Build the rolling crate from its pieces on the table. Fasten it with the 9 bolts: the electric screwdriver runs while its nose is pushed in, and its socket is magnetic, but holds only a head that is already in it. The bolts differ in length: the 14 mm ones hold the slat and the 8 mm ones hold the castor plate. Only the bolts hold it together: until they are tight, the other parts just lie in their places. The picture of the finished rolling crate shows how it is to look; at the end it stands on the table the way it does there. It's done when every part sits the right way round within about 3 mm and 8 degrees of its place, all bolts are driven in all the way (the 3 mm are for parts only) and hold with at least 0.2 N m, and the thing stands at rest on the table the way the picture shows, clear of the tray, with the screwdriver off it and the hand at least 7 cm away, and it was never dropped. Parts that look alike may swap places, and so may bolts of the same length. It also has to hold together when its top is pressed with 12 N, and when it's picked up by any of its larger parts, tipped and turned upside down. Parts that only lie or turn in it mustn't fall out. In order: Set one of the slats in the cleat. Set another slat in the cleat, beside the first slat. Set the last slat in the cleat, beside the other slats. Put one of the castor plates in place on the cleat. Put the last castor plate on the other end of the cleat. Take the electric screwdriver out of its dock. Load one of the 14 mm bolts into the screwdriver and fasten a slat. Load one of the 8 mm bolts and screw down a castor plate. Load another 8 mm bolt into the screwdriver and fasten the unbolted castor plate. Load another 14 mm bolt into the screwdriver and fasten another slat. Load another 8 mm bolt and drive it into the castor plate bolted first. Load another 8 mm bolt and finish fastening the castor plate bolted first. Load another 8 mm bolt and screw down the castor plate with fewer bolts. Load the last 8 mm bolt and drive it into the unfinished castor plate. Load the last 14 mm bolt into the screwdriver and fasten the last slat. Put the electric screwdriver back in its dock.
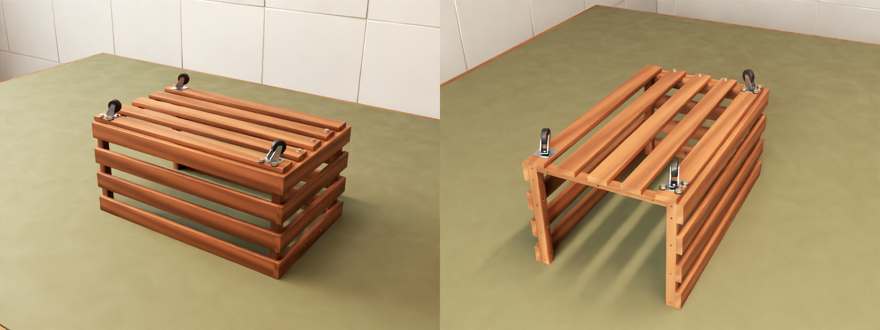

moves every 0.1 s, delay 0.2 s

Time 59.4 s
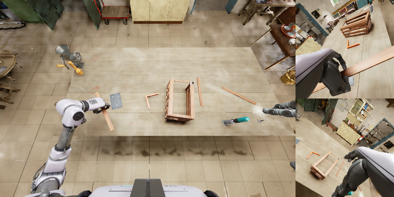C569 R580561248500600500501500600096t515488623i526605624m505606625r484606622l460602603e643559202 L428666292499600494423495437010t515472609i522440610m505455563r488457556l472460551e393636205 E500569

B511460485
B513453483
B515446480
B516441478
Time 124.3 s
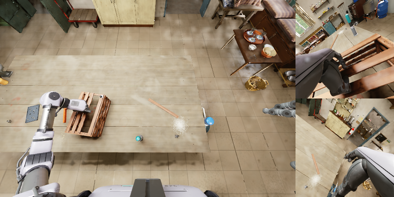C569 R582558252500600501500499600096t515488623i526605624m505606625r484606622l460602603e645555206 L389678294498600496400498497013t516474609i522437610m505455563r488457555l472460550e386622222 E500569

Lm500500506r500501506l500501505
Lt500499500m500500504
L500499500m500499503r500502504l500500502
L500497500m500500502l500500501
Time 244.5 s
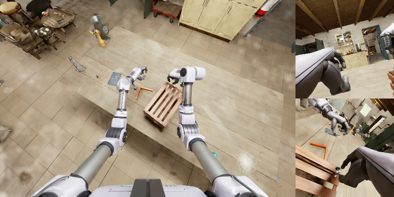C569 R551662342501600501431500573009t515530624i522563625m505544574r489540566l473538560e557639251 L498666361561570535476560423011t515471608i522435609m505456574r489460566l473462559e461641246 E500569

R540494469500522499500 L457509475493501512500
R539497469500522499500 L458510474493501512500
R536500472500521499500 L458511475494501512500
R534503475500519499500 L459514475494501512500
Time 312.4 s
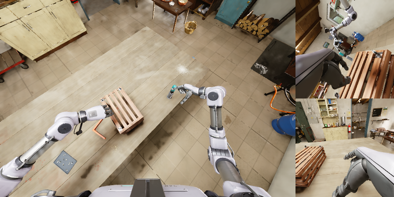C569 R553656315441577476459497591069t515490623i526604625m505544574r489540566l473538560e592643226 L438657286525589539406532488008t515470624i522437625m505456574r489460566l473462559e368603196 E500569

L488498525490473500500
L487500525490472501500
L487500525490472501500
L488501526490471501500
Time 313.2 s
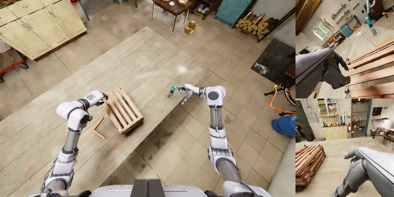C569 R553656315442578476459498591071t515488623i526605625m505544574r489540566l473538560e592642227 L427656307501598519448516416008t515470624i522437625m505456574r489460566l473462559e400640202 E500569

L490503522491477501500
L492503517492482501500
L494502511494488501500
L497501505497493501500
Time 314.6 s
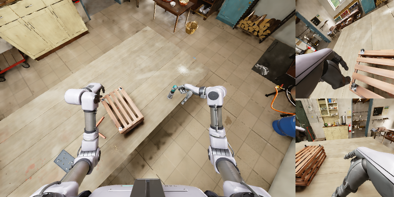C569 R553656316442578475458498591071t515488623i526605625m505544574r489540566l473538560e592642227 L420658318495600500490500401008t515470624i522437625m505456574r489460566l473462559e425648225 E500569

B499482560
B499483557
B499486547
B499490531
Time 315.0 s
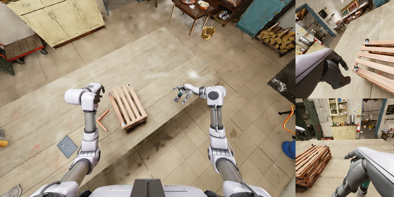C568 R553657319442578475458498591071t515488623i526605625m505544574r489540566l473538560e592643229 L420659321496600500490500400008t515470624i522437625m505456574r489460566l473462559e425649228 E500569

B500496513
hold
hold
hold
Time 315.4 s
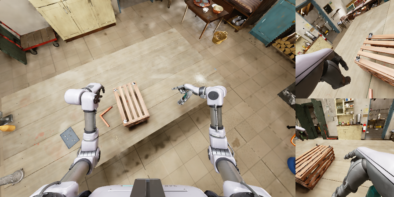C568 R554657318442578476460498591071t515488623i526605625m505544574r489540566l473538560e592643229 L422659323496600501488500401008t515470624i522437625m505456574r489460566l473462559e425649228 E500569

hold
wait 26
Rt502501501i500501499
Rt520513503i501511495m500500512r500499504
Rt549546495i503526485m500520541r500502525l500499512
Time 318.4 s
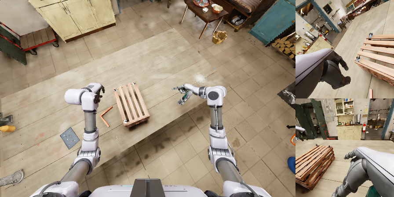C568 R554657318442578476460498591071t515488623i526605625m505544574r489540566l473538560e592643229 L422658323495600500488500401008t515470624i522437625m505456574r489460566l473462559e425649228 E500569

Rt555577476i504535477m500569549r498537552l497516537
Rt533583463i504531475m500609512r493589538l489558541
Rt507558468m500588487r491603501l483582514
Ri501509490m500544476r493573475l486567489
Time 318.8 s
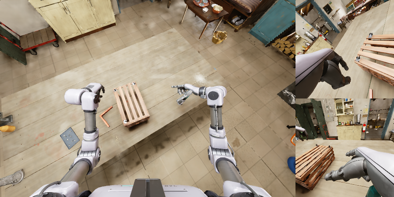C568 R554657318442578476460498591052t563528619i528626614m505564617r489543594l473537575e592643229 L422658323495600500488500401008t515470624i522437625m505456574r489460566l473462559e425649228 E500569

Rt495510494i501506493m500514485r497526481
Rt497504498r499507492l497512487
hold
hold
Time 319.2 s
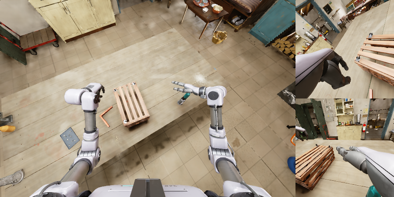C568 R554657318442578476460498591049t570585588i530644596m505653603r480646596l456619589e592643229 L422658323495600500488500401008t515470624i522437625m505456574r489460566l473462559e425649228 E500569

hold
R503499501500501502500
R507498502499504506500
R514497503498507511500
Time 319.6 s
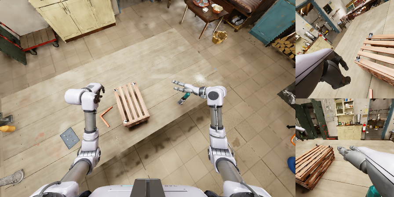C568 R554657318442578476460498592049t569587587i531645595m505657598r480648594l455625582e592643229 L422658323495600500488500401008t515470624i522437625m505456574r489460566l473462559e425649228 E500569

R521496505498510516500
R526496507498513520500
R529498508497515523500
R529504508497515524500
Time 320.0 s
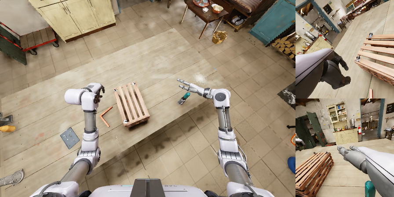C568 R561655320426565482471493596049t569587587i531645595m505657598r480648594l455625582e601639225 L422658323496600500488500401008t515470624i522437625m505456574r489460566l473462559e425649228 E500569

R530512509497516524500
R530522508497516524500
R529531507497516524500
R524536506497515523500
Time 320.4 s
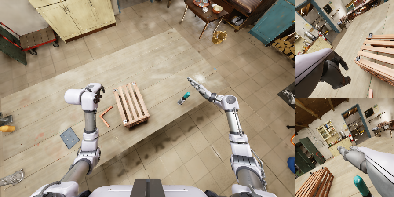C568 R572657324406535499496491600049t569587587i531645595m505657598r480648594l455625582e611633220 L422658323496600500488500401008t515470624i522437625m505456574r489460566l473462559e425649228 E500569

R517535505497513521500
R504527503498510516500
R491519499499507511500
R482509495499504506500
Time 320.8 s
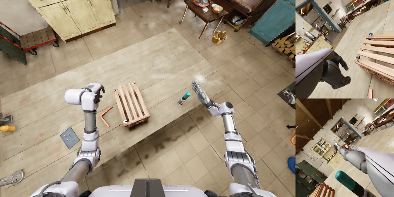C568 R581670327402503519519498598049t569587587i531645595m505657598r480648594l455625582e607636223 L422658323495600500488500401008t515470624i522437625m505456574r489460566l473462559e425649228 E500569

R477503493
R479499493
R483499495
R489499496
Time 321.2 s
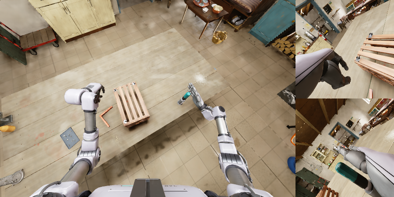C568 R573673325403496523524500597049t569587587i531645595m505657598r480648594l455625582e602640220 L422659323495600500488500401008t515470624i522437625m505456574r489460566l473462559e425649228 E500569

R493500497
R496500499
hold
hold
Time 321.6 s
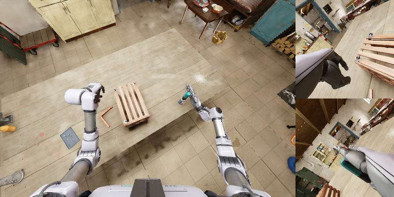C568 R569673324403496523523500597049t569587587i531645595m505657598r480648594l455625582e600641217 L422658323495600500488500401008t515470624i522437625m505456574r489460566l473462559e425649228 E500569

hold
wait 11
R499500499
R496499498
R494499498
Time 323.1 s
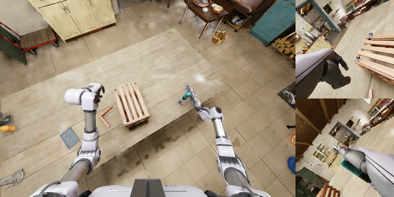C568 R569673324403496523523500597049t569587587i531645595m505657598r480648594l455625582e600641217 L422658323495600500488500401008t515470624i522437625m505456574r489460566l473462559e425649228 E500569

R492499498
R492500498
R495500498
R497500499
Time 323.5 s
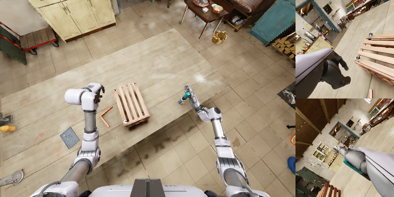C568 R566673323403496523523500597049t569587587i531645595m505657598r480648594l455625582e599642215 L422658323495600500488500401008t515470624i522437625m505456574r489460566l473462559e425649228 E500569

hold
hold
hold
hold
hold
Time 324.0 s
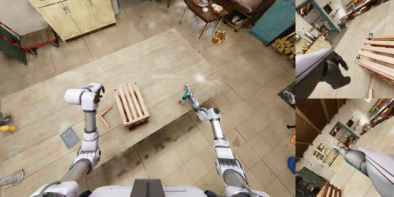C568 R565673323403496523523500597049t569587587i531645595m505657598r480648594l455625582e598643214 L422658323495600500488500401008t515470624i522437625m505456574r489460566l473462559e425649228 E500569

hold
Ri500500499
Rt500502499i499491508m500496505r500499501
Rt498504496i496468518m500476518r501488511l501496505
Rt497506495i495446513m500449520r504462520l505480515
Rt496506495i495451502m500438507r505445514l509460515
Rt497504496i497470494m500456496r505450502l510455504
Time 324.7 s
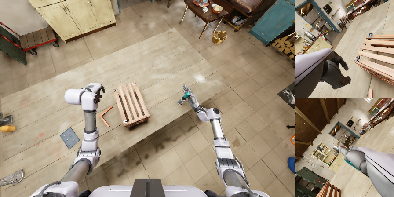C568 R565673323403496523523500597028t568590585i528624610m505642613r480641601l456623585e598643214 L422658323495600500488500401008t515470624i522437625m505456574r489460566l473462559e425649228 E500569

Rt498503498i499489496r503470495l507467495
Ri500494497m500492496l504483494
Rr501493497l501493497
Ri500498498r500496497l501495498
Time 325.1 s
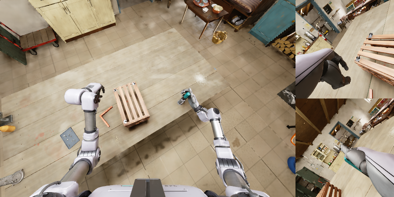C568 R565673323403496523523500597000t565595580i524583607m505587613r486583609l466573593e598643214 L422658323495600500488500401008t515470624i522437625m505456574r489460566l473462559e425649228 E500569

hold
Ri500494497m500493497r501494496
Ri499487493m500486492r501487492l500499500
Ri499487493m500486492r501487492
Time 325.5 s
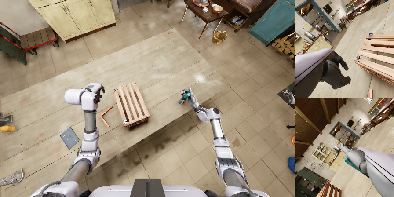C568 R565672323403496523523499597000t565595580i524580605m505584611r486578606l467569591e598643215 L422658323495600500488500401008t515470624i522437625m505456574r489460566l473462559e425649228 E500569

Ri499489492m500487491r501488491
Ri499491491m500489490r501490490
R500500501499500501500i500492490m500490489r501491490
R500499503499500503500i500497496m500492489r500499500
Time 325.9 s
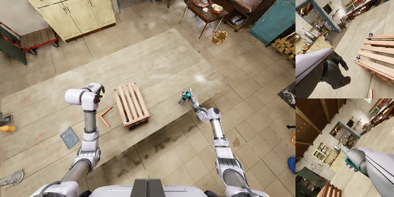C568 R565672323403496523523499597000t565595580i523565595m505567601r487562595l467570591e598643215 L422658323495600500488500401008t515470624i522437625m505456574r489460566l473462559e425649228 E500569

R500499504499501503500i500502502m500494489r500502503
R499499503500500503500i500499499m500499499r500499499l501495496
R499499503500500503500m500499498r500498498
R499499504500500503500m500499498l501495496
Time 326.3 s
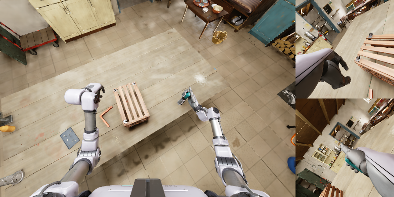C568 R565672324403492524524501597000t565595580i523562592m505557590r488559593l467569591e598643216 L422658323495600500488500401008t515470624i522437625m505456574r489460566l473462559e425649228 E500569

R498499504500500504500i500497497m500498497r500498497l501496498
R498499503i500497496m500498496r500497496l501496498
R498499502500500503500i500497496m500498496r500497496l501496497
R498499502500500503500i500497496m500498496r500497496l501496497
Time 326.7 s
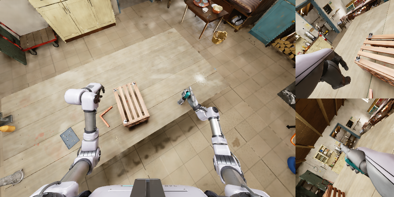C568 R565671326404488524524502597000t566595580i523559590m505556589r488556589l468563586e596643218 L422659323495600500488500401008t515470624i522437625m505456574r489460566l473462559e425649228 E500569

R498499502500500503500m500498496
R498498502i500497496m500498496r500498497
R498496502500499502500m500498496r500498497l500498499
R498493502500499502500i500498496m500498496r500498497
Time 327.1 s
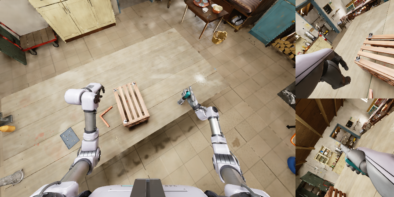C568 R565671326404486524524502597000t566595580i522556588m505553587r488552585l469559583e596643219 L422659323495600500488500401008t515470624i522437625m505456574r489460566l473462559e425649228 E500569

R498487502500500502500i500498496m500498496r500498497
R498482502i500498496m500498496r500498497l500498499
R499476501500500501500i500498496m500498496r500498497
R499473501500500501500i500498496m500498496r500498497
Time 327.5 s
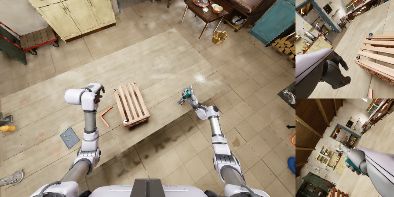C568 R564667327404484523523503597000t565596580i522553587m505550585r488550583l469558583e596643219 L422658323495600500488500401008t515470624i522437625m505456574r489460566l473462559e425649228 E500569

R499483501i500498496m500498496r500499497l500499499
Ri500498496m500499496r500499497l500499499
Ri500498496m500499495r500499497
Ri500498496m500499495r500499497l500499499
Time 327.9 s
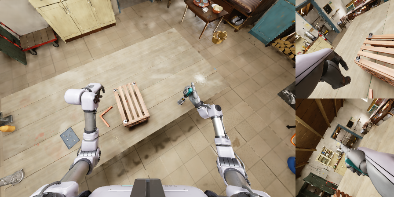C568 R564659328404483523523503597000t565596580i522551586m505547583r488547581l469557582e599642216 L422658323495600500488500401008t515470624i522437625m505456574r489460566l473462559e425649228 E500569

Ri500498495r500499497
Rm500499495r500499497l500499499
Ri500498495m500499495r500499497l500499499
Rr500499497l500499499
